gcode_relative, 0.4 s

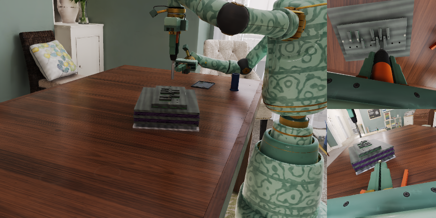R 559 46 116, 9 99 -10, 100 -9 -1, 2. L 480 359 245, -1 1 -100, 0 -100 -1, 30. Base. Camera 107 1447 391, 33 -89 -31, -93 -36 4

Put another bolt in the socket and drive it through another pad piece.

T1 G91 G1 X0.0 Y0.0 Z0.0 A0.0 B0.0 C0.0 S0.0
T2 G91 G1 X22.3 Y-81.6 Z8.6 A0.0 B0.0 C0.0 S0.0
